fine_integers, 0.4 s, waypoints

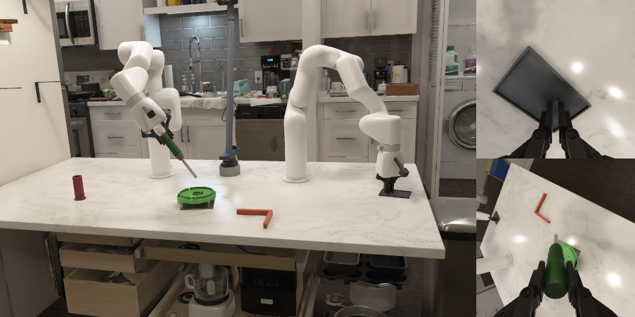R 526 -76 291, 1 60 -80, 55 -67 -50, 30. L 208 720 28, 0 -1 -100, 53 -85 0, 8. Camera 2055 645 603, -93 -27 -24, -27 96 -5
52593,-7647,29125,-24087,-7104,-2568,3014,20842,71982,2809,30157,8647,-60,833

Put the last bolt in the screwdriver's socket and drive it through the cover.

52608,-7663,29177,-24057,-7095,-2577,2043,20841,71977,2806,30158,8642,-61,126
